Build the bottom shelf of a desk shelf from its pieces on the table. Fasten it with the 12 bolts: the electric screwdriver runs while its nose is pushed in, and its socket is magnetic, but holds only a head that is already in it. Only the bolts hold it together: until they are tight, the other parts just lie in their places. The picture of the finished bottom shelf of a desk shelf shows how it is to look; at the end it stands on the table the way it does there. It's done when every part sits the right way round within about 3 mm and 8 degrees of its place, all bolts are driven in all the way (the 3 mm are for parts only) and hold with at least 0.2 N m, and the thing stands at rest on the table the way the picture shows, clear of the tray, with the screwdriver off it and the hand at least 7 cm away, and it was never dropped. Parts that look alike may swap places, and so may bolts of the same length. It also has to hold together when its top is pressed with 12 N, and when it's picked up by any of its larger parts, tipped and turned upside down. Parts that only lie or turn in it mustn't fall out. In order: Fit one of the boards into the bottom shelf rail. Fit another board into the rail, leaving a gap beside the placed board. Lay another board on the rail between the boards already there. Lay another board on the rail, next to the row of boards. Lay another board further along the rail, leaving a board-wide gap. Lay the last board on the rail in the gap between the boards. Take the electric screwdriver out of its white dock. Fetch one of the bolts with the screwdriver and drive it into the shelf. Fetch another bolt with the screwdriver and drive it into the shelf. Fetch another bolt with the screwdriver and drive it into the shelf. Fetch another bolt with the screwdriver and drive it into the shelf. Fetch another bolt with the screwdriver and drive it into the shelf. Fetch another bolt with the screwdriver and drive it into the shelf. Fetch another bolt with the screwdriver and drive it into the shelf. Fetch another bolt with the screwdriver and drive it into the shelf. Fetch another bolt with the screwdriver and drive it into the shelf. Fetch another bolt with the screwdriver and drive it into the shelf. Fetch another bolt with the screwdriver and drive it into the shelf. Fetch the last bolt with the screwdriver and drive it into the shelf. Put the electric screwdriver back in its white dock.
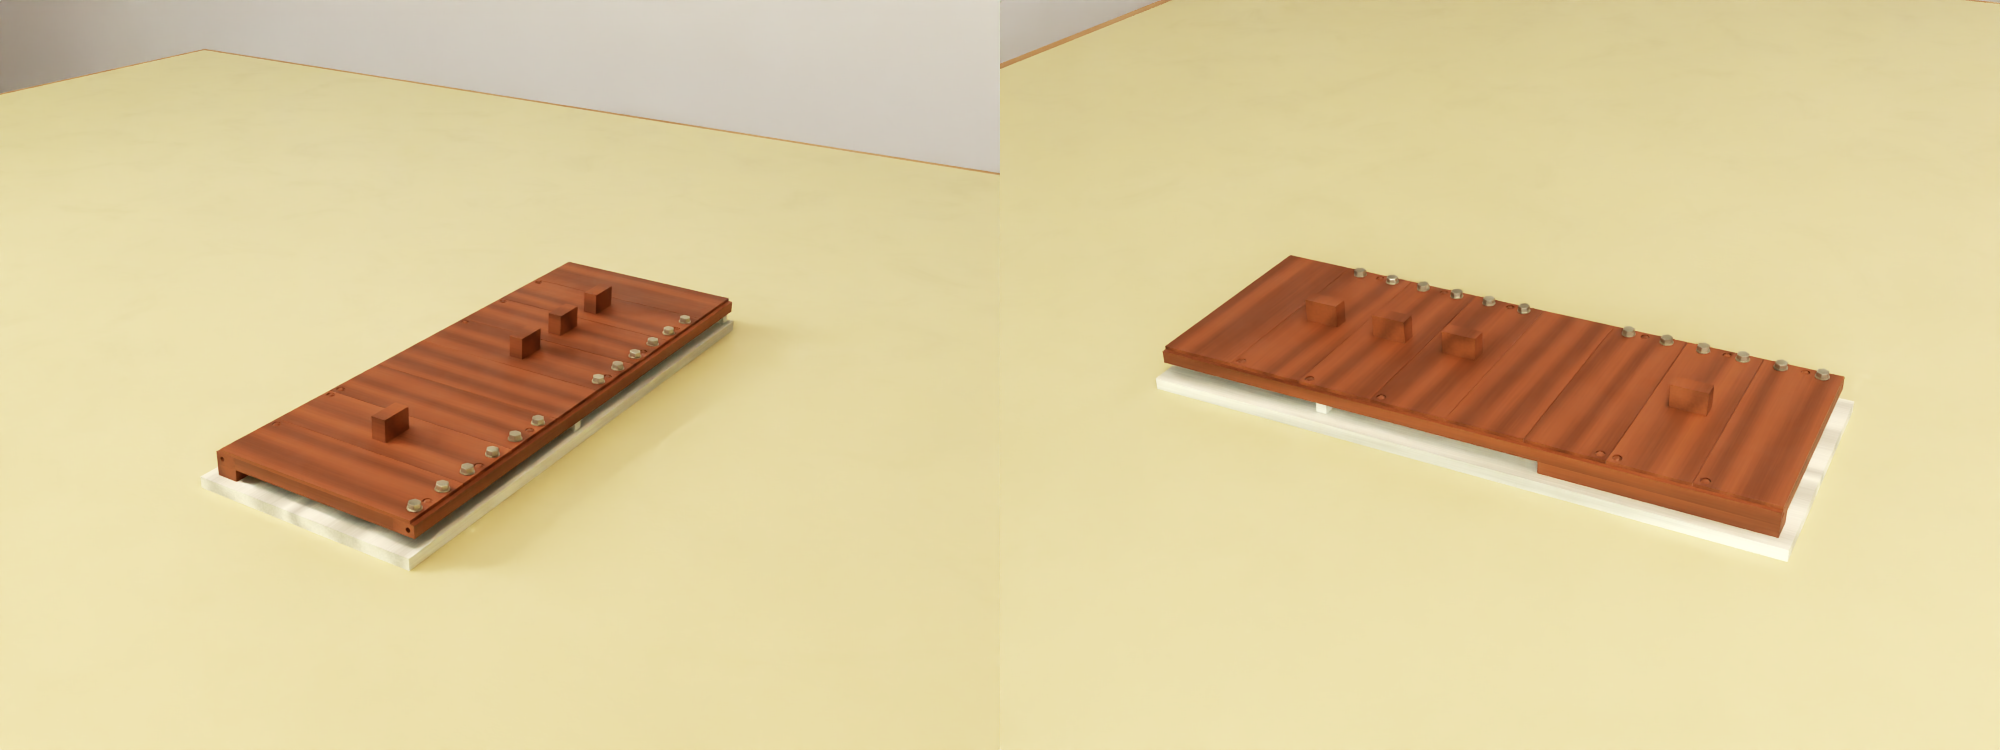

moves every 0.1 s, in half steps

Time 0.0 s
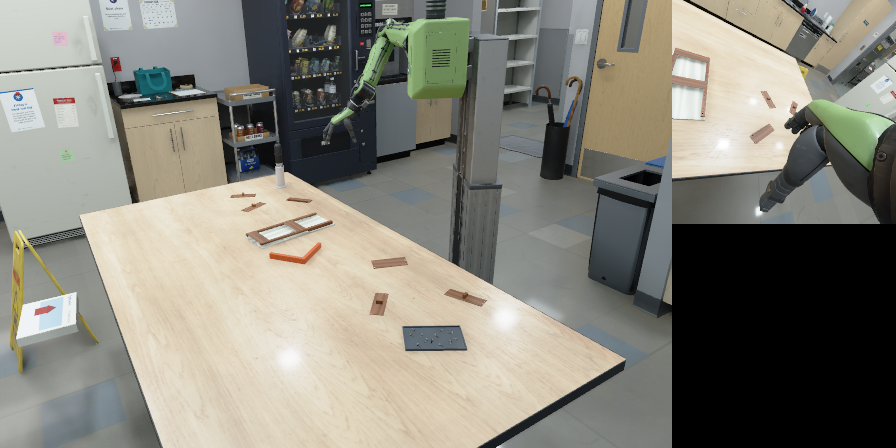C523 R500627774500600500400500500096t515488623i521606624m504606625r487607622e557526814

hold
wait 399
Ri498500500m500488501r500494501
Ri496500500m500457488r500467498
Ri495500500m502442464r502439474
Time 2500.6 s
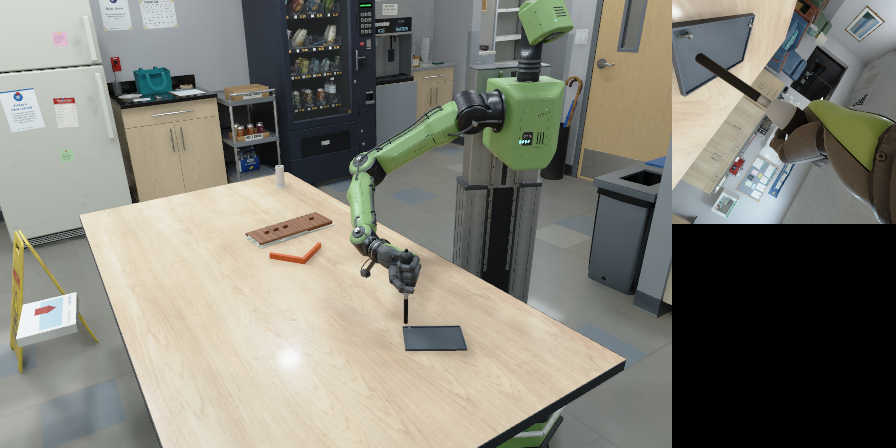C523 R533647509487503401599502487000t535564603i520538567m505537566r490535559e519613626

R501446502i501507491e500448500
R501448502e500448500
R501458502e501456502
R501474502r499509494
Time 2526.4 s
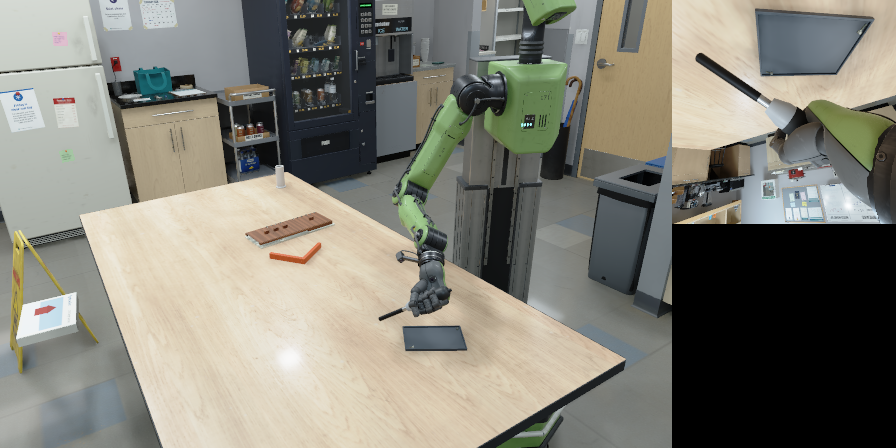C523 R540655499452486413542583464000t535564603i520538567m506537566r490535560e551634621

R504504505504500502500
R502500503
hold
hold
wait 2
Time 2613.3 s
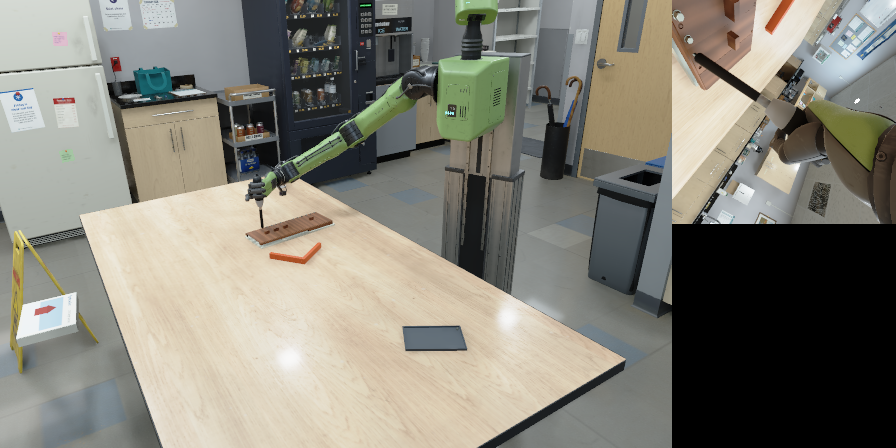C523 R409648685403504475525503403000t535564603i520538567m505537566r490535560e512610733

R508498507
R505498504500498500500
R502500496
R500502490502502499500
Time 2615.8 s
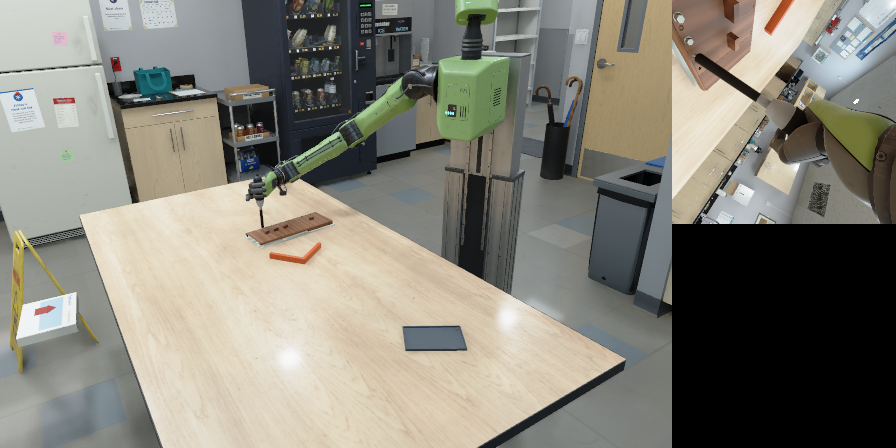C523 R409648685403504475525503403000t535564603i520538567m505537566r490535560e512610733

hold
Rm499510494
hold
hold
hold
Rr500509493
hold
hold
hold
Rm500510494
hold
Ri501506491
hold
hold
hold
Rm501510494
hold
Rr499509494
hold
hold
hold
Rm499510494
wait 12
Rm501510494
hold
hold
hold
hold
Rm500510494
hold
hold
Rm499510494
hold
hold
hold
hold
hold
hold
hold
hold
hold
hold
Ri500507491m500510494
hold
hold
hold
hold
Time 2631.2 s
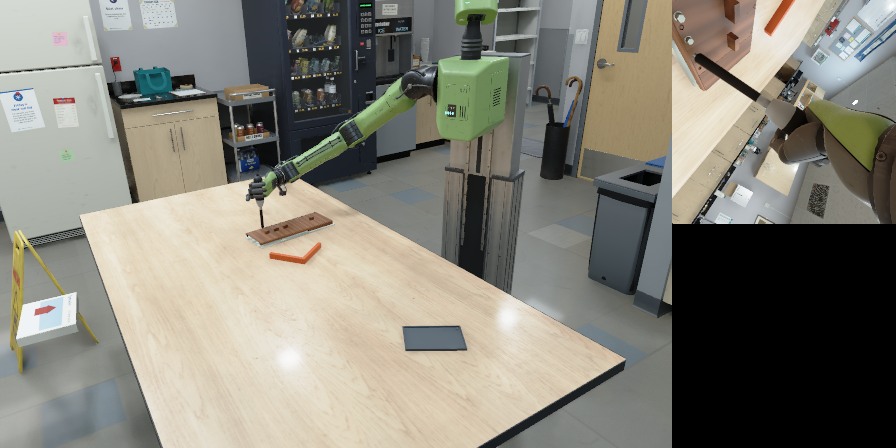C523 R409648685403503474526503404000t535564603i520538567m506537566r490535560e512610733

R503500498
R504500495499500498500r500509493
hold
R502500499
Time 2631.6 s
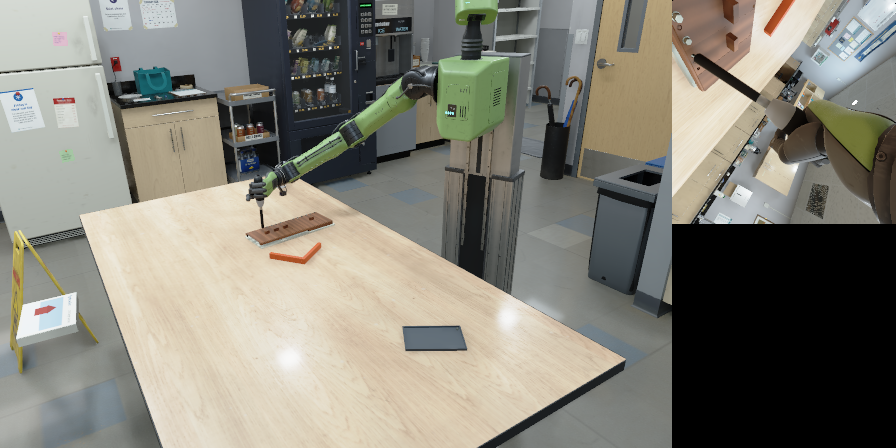C523 R410648684404503474526503404000t535564603i520538567m506537566r491535559e512610733

R497500502499502498500
R492500503499504498500
R494500502499504498500m499511494
R498500501
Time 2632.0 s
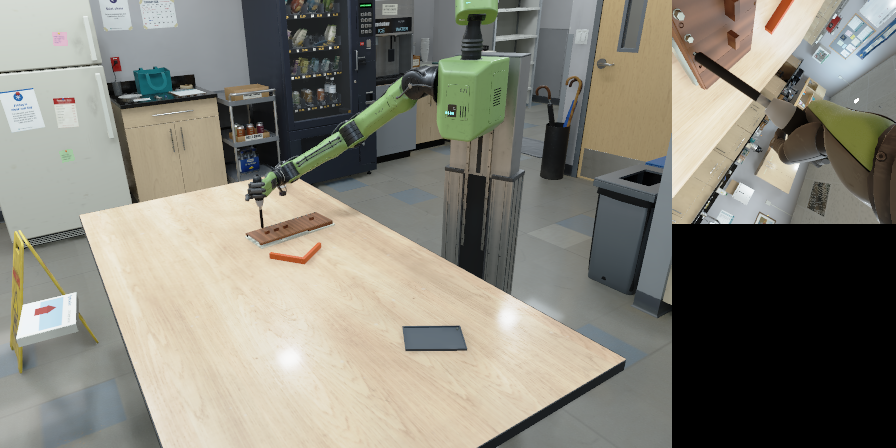C523 R409648685403503475525503403000t535564603i520538567m505537566r491535559e512610732

R506500501500498500500
R510500500500494500500
R510498500r499509494
R504500499
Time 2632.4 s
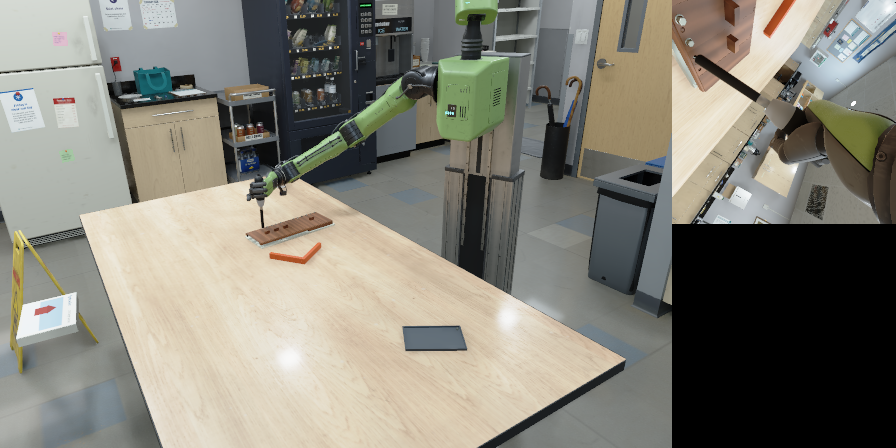C523 R410648685404503473528503404000t535564603i520538567m505537566r491535559e512610733

R496502495499504498500
R489502493499508498500
hold
hold
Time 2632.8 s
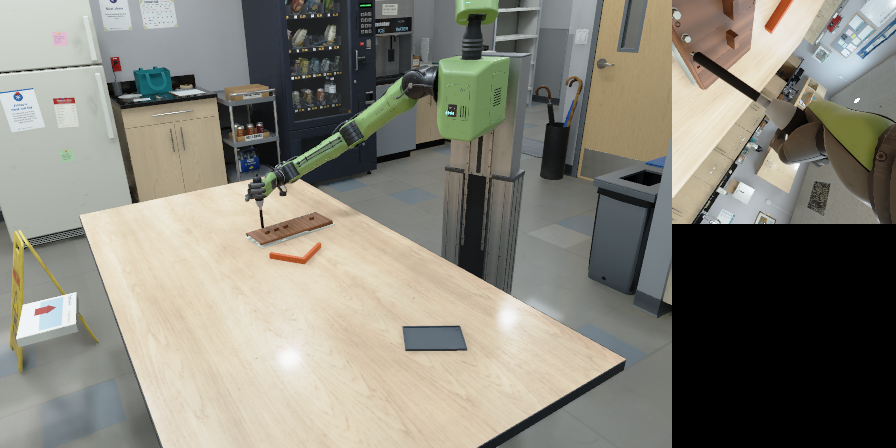C523 R409648684403503476524503403000t535564603i520538567m505537566r490536560e512610732

R501502502500500500500
R502500503500498500500
R502500503
hold
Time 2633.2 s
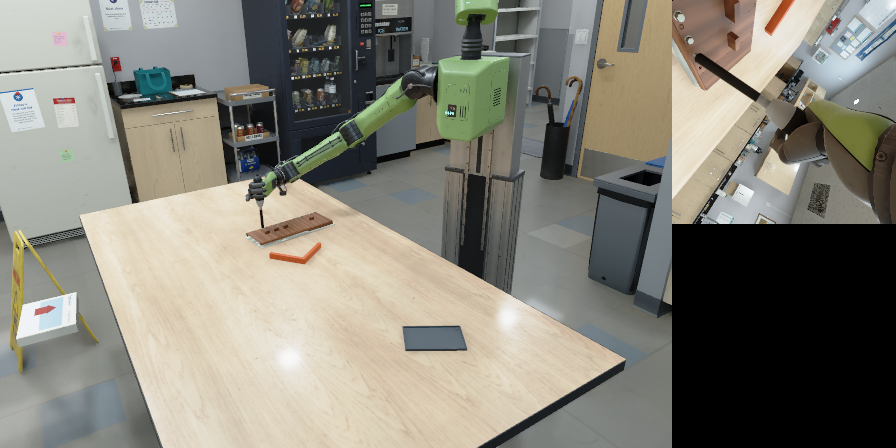C523 R409648685403504475525503403000t535564603i520538567m505537566r490536560e512610733

Rm501510493
hold
Rr499509493
hold
hold
hold
hold
Rm499510494
hold
hold
Ri501507492
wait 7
Rm500510494
Rr500509493
Ri500506491
hold
hold
hold
Rr499509494
Rm501510494
hold
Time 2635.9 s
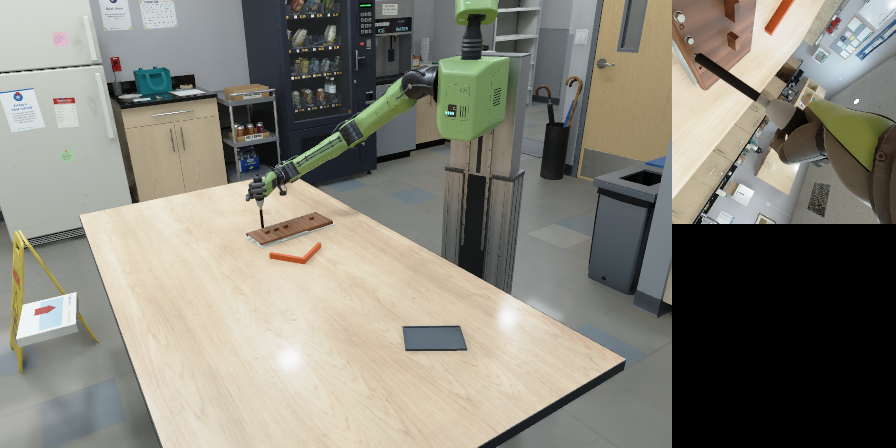C523 R409648685403504475525503403000t535564603i520538567m505537566r490535560e512610733

hold
Ri501506491
hold
hold
Rm499510493
hold
hold
hold
hold
hold
hold
hold
hold
hold
hold
hold
hold
Rr500509493
hold
hold
Rm500511494
Rr499509493
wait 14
Rm501510493
hold
Rr499509494
hold
hold
Rm500510494
R502500499
R504496499497498500500m499510494
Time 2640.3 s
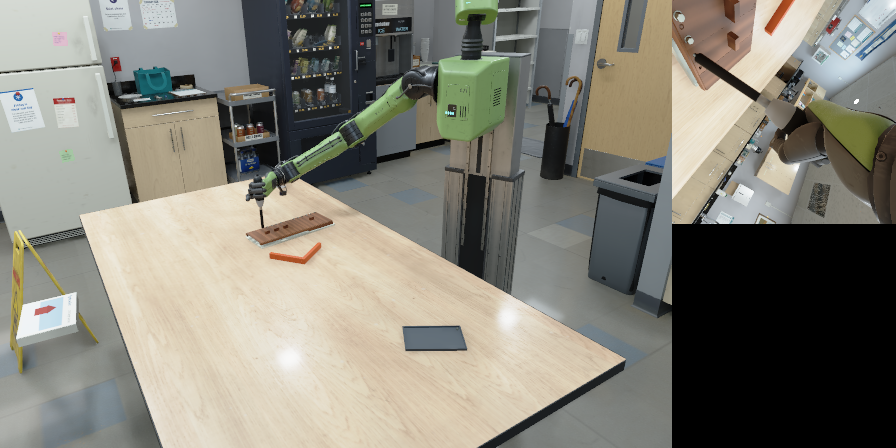C523 R409648685403504475526503403000t535564603i520538567m506537566r490535560e512610733

hold
R502498499500500500500
R503498498500500500500
R506498498
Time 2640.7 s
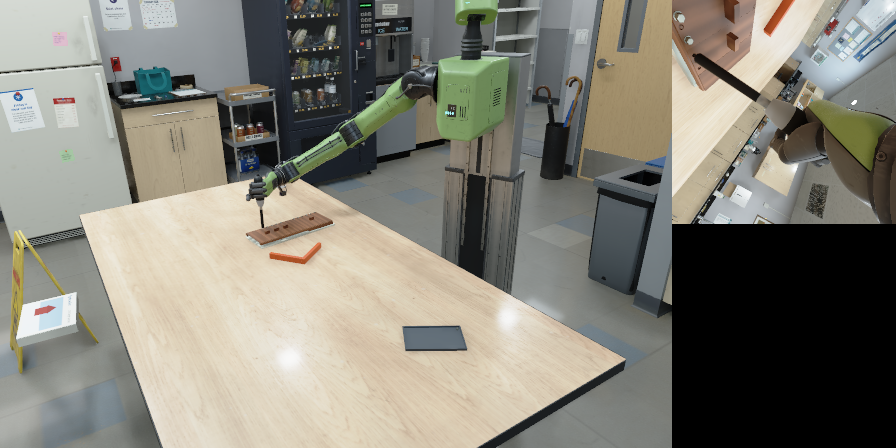C523 R410648684404503473527502404000t535564603i520538567m505537566r490536560e512610733

R504498499499498498500
hold
R499500498500502497500
R493502498500506497500
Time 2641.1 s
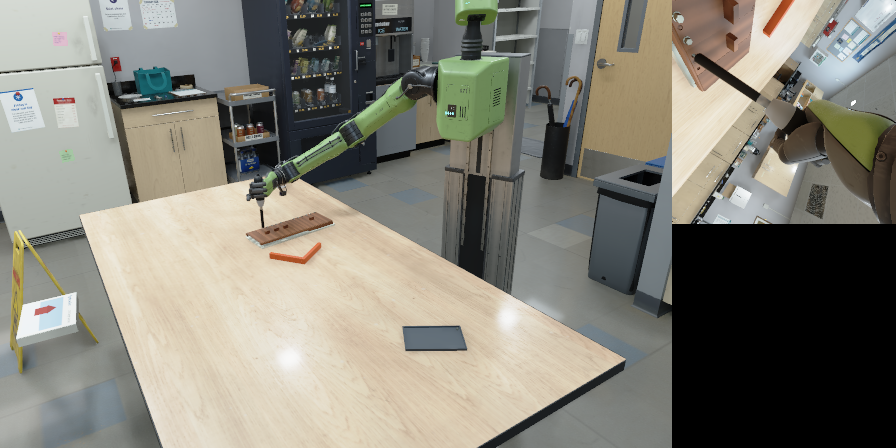C523 R410648684404503473527502404000t535564603i520538567m505537566r490536560e512610733

R493502498
R496502498500504500500
R501500502500500500500
R506500508500496500500
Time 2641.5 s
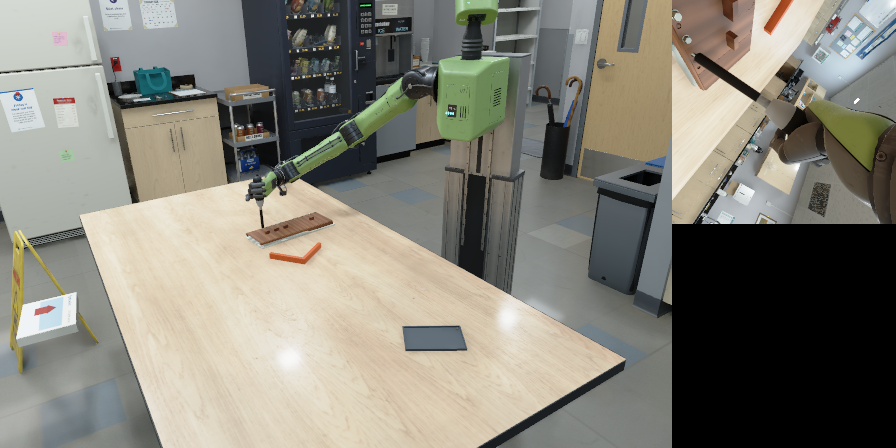C523 R409648685403504474526503403000t535564603i520538567m505537566r490536560e512610733

R507500509r499509493
hold
R502500499
R500502490500502500500
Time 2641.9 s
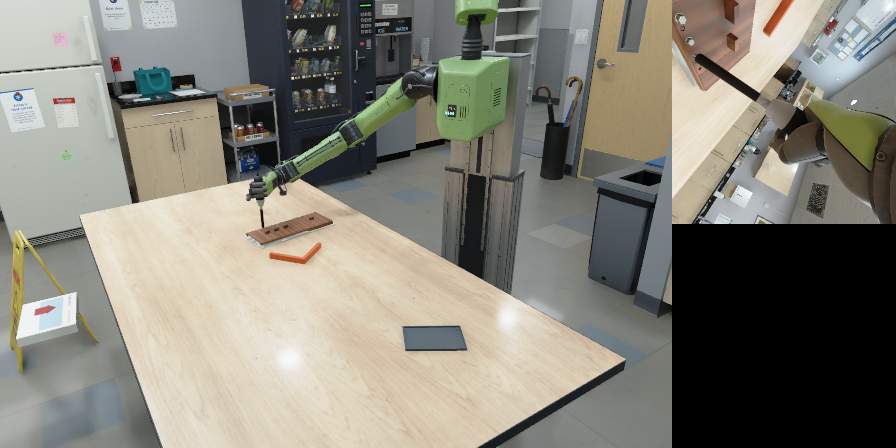C523 R410648685404503473527502404000t535564603i520538567m505537566r490535560e512610733

R501502489r500509493
hold
R500502500m501510493
R500502503
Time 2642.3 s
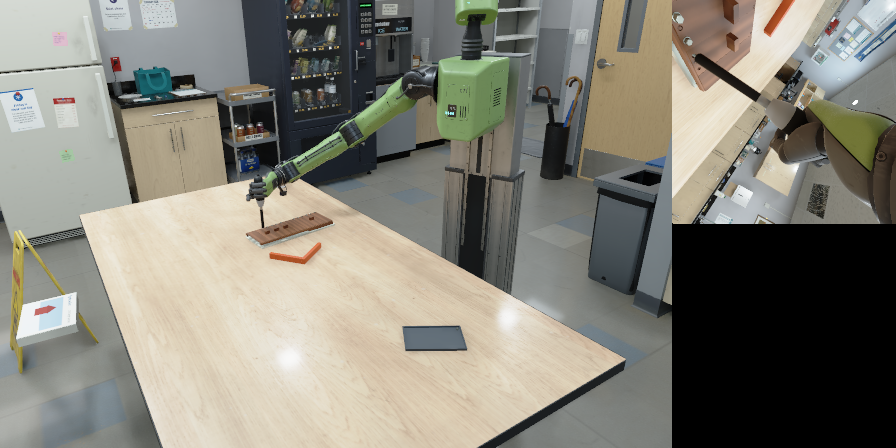C523 R410648684404503474526503404000t535564603i520538567m505537566r491535560e512610733

R498502504
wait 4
Rm499510494
Rr499509494
hold
hold
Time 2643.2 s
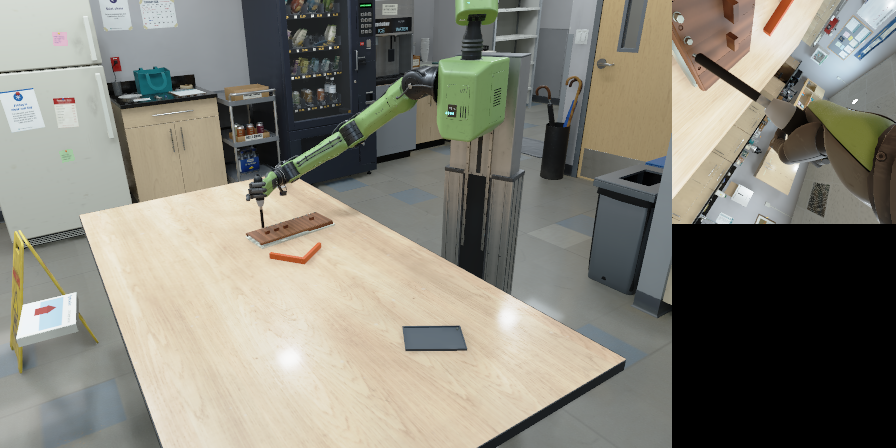C523 R409648685403504474526502403000t535564603i520538567m505537566r490535559e512610733

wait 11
Rm501510494
hold
hold
hold
hold
Rm500510494
hold
hold
Rm499510494
hold
hold
hold
hold
hold
hold
hold
hold
hold
Rm500510493
hold
hold
hold
hold
hold
hold
Rm501510494
hold
Ri500507491
hold
hold
hold
Rm500510494
hold
hold
Rm499510493
hold
Ri501506491
hold
hold
hold
hold
hold
hold
hold
hold
hold
Rm501510494
hold
hold
hold
hold
hold
hold
Rm499510494
hold
R502500499
R503496498500498500500
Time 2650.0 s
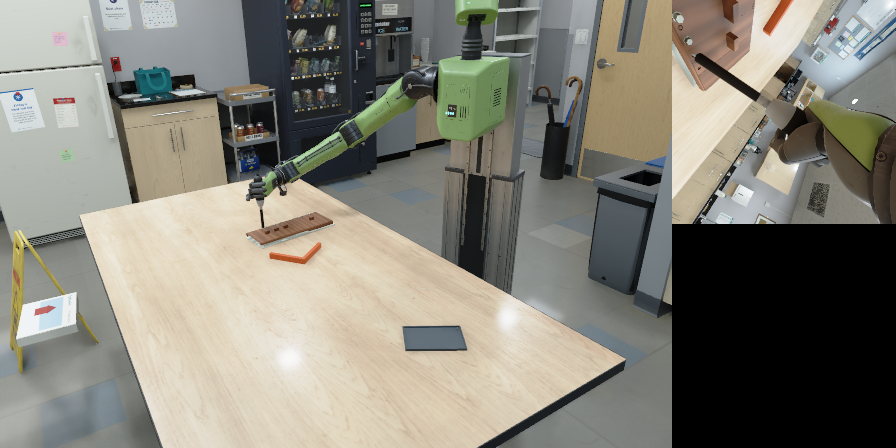C523 R409648685403504474526502403000t535564603i520538567m505537566r490535560e512610733

hold
R502498499
R500500497500502500500m500510493
R499500496
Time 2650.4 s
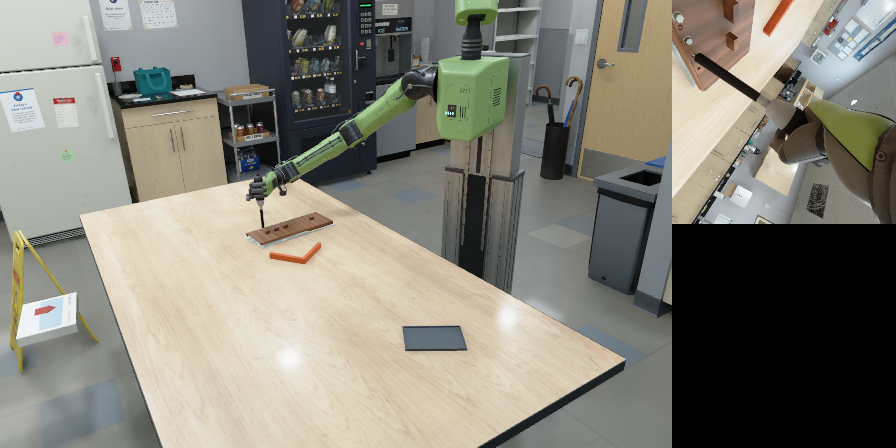C523 R410648684404503474526502404000t535564603i520538567m505537566r490536560e512610733

R499500496
hold
R500500503
R499500508
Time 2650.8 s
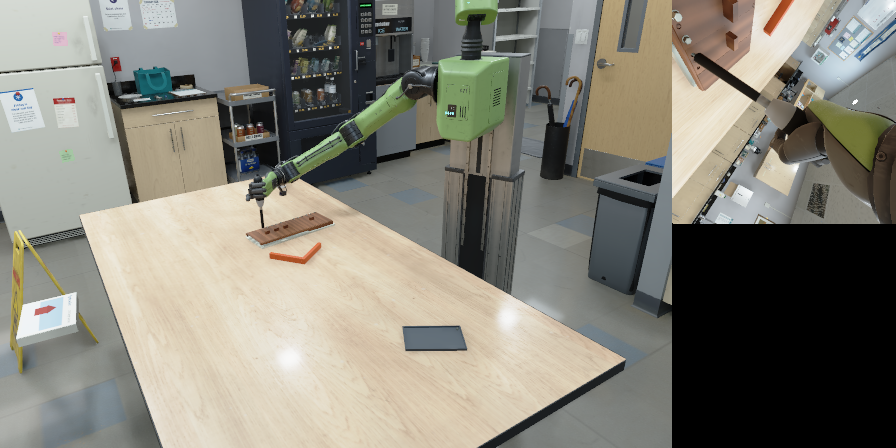C523 R409648684404503474526503404000t535564603i520538567m505537566r490536560e512610733

hold
R500500503
R503500498
R507500492500498500500
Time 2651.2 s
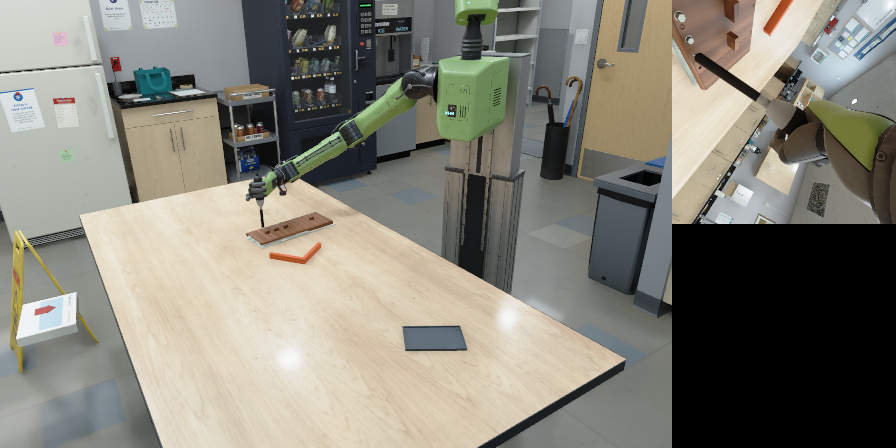C523 R409648685404503474526502404000t535564603i520538567m505537566r490535560e512610733

R507500492
hold
R497500500500502500500m501510494
R491502502499506498500
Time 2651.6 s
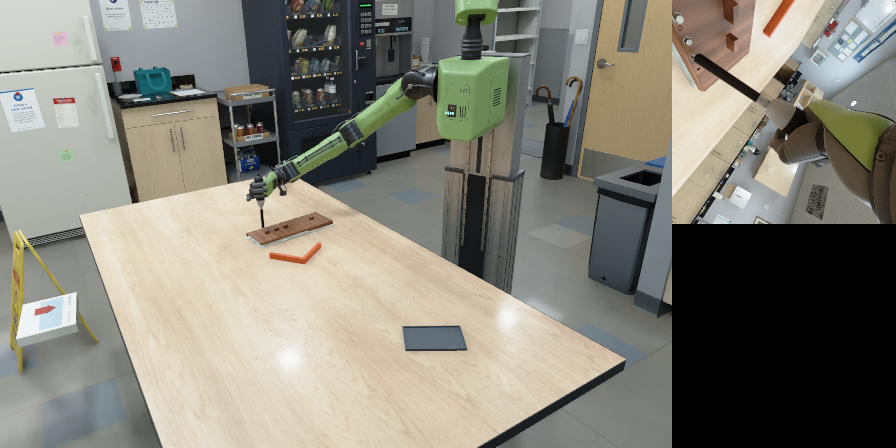C523 R410648684404503473527503404000t535564603i520538567m505537566r490535560e512610733

R491502502499506498500
hold
R500502500500500500500
R504500499500498500500
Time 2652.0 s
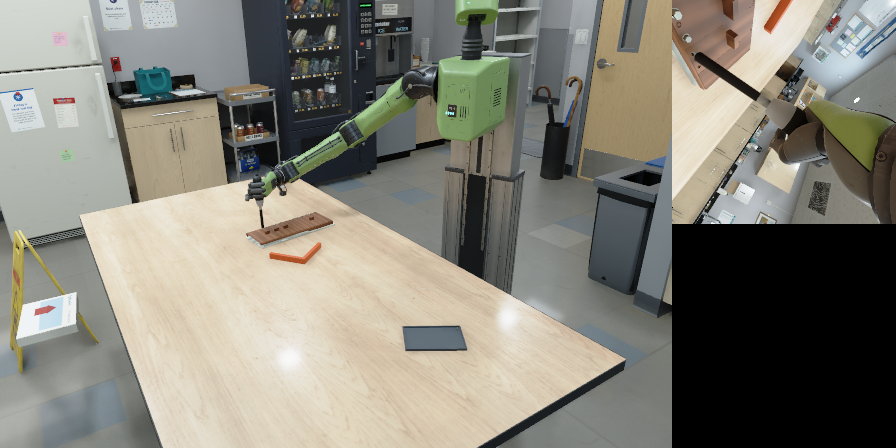C523 R409648685403504475525502403000t535564603i520538567m506537566r490535560e512610733

R504500499
Rm500510494r499509493
hold
Rm499510493
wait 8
Rr500509493
hold
hold
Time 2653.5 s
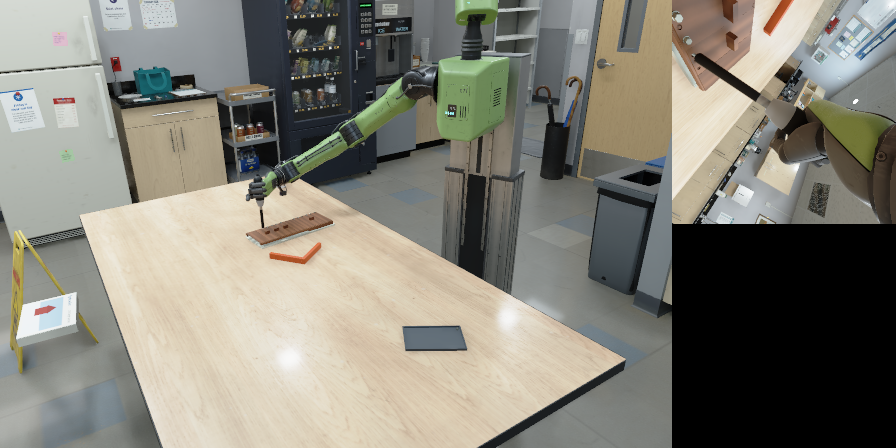C523 R409648684403504474526502403000t535564603i520538567m506537566r491535560e512610733

hold
hold
Rm501511494
hold
hold
hold
hold
hold
Rm499510494r499509493
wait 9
Rm500510493
hold
hold
hold
hold
hold
hold
Ri501507492
hold
hold
hold
Rr499509494
Rm501510494
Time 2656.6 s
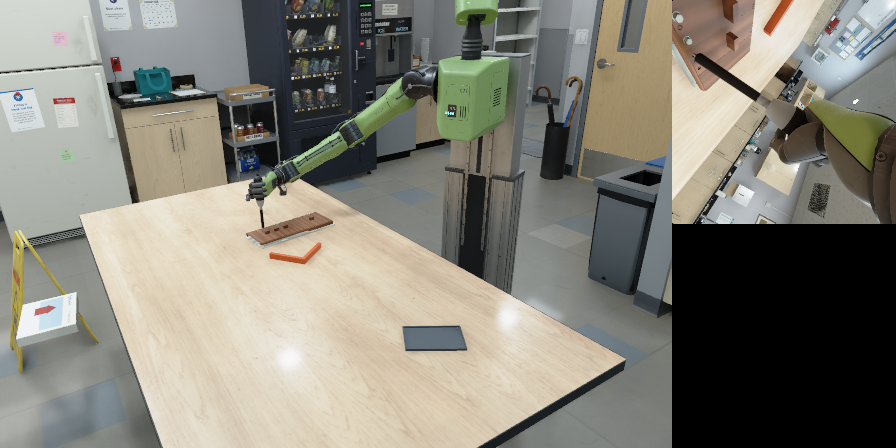C523 R409648684403504474526503403000t535564603i520538567m505537566r490536560e512610733

hold
Ri501506491
hold
hold
Rm500510493
hold
hold
Rm499510493r499509493
hold
hold
hold
hold
Rr500509493
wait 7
Rm501510494
hold
Ri500506491
hold
hold
hold
Rm499510493
hold
Rr499509493
hold
